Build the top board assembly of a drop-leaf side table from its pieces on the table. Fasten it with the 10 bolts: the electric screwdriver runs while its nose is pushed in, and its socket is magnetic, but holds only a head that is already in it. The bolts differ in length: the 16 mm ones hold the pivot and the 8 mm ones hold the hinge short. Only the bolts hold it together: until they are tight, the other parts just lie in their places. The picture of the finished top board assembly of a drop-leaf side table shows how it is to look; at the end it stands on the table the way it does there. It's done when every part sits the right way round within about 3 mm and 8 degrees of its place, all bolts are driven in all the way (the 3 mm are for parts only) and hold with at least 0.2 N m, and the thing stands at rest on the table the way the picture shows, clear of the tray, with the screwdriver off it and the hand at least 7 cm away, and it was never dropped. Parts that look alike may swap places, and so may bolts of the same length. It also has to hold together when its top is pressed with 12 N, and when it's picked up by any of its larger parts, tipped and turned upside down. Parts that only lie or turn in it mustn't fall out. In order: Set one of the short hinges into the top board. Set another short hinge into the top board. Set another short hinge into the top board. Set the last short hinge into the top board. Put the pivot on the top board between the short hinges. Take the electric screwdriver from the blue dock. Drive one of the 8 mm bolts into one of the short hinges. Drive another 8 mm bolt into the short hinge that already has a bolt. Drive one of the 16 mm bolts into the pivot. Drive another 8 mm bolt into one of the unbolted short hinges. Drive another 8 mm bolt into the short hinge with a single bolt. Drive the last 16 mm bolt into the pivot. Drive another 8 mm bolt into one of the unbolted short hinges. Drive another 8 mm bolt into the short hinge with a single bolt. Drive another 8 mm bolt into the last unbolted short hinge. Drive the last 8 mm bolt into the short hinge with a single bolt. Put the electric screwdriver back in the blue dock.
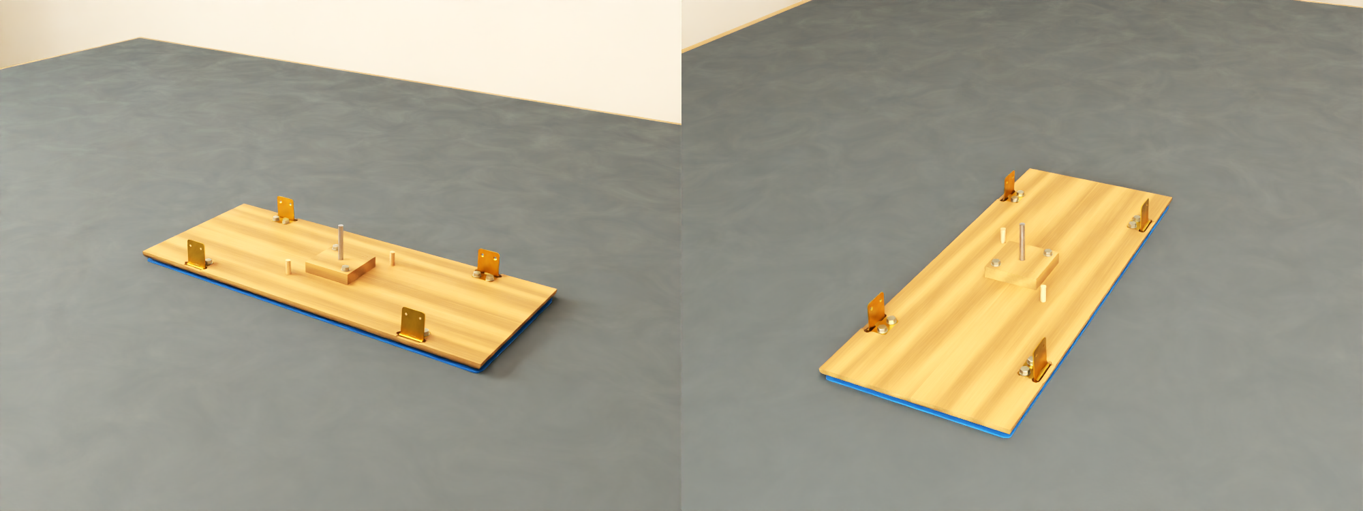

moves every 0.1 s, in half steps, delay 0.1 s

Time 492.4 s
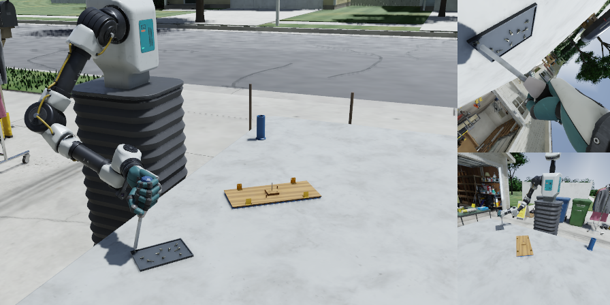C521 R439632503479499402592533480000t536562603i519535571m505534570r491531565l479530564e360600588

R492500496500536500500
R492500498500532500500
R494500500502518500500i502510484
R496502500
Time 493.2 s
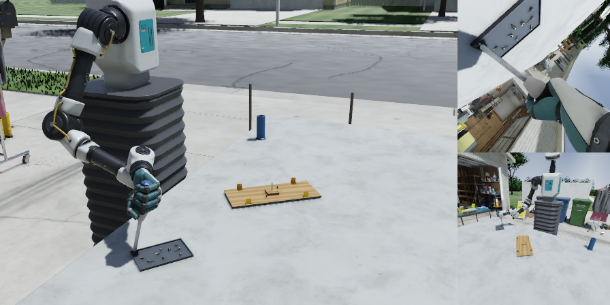C521 R436634502459499409586533461000t536562603i520535571m505534570r491531565l479530564e369606592

R502498502
hold
Ri501510484
hold
R502498502
hold
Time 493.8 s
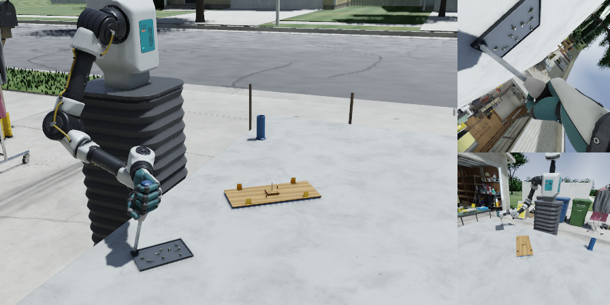C521 R436634502459499409586533461000t536562603i520535571m505534570r491531565l479530564e369606592

hold
hold
R500496502502500500500
hold
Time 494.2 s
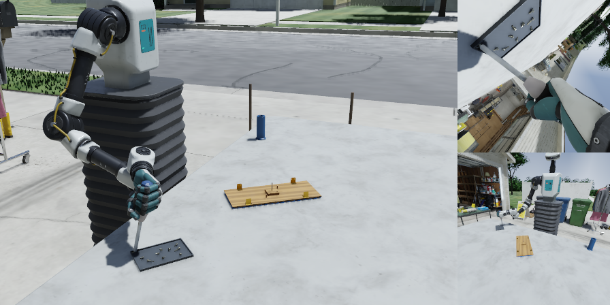C521 R436634502459499409586533461000t536562603i520535571m505534570r491531565l479530564e369606593

hold
hold
Ri500510485m500511490
hold
hold
R502498502
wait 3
